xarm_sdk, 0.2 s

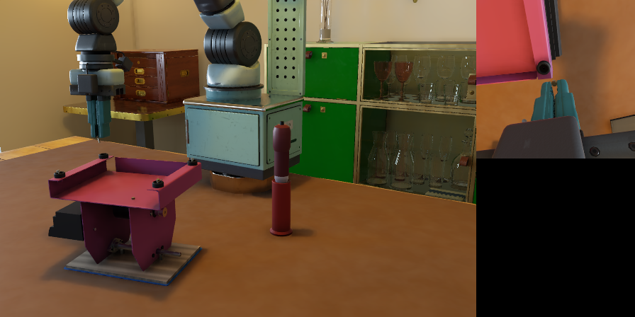R 445 -42 225, 5 2 -100, 35 -94 0, 6. Camera 1062 734 417, -79 -56 -26, -57 82 -2
arm.set_servo_cartesian([445.3, -42.4, 224.6, 179.8, -3.2, 20.5])
arm.set_gripper_position(55)

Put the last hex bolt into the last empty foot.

arm.set_servo_cartesian([464.4, -22.5, 232.5, 179.5, -8.0, 20.0])
arm.set_gripper_position(0)
